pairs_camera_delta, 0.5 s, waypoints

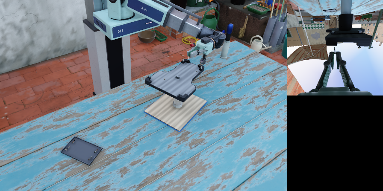R 231 -204 1234, -72 42 -55, 69 47 -55, 6. Base. Camera 878, 0 -76 -65

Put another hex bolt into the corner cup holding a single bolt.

position x=+0 y=+3 z=+1 rotation rx=+0.1 ry=+0.1 rz=-0.1 grip=-6 | base forward=+0 left=+0 turn_left=+0.0
